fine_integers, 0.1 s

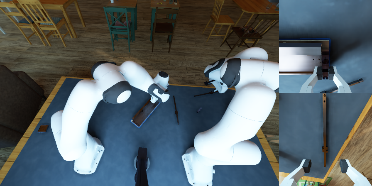R 617 -563 103, 0 0 -100, 95 30 0, 60. L 505 -103 40, 0 0 -100, 83 -56 0, 12. Camera -87 7 904, 58 5 -81, 9 -100 0
61711,-56321,10335,-18534,-25347,11,6000,50471,-10345,3986,27781,14660,-92,1236

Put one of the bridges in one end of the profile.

61709,-56327,10335,-18534,-25346,11,6000,50484,-10299,3833,27780,14663,-93,0
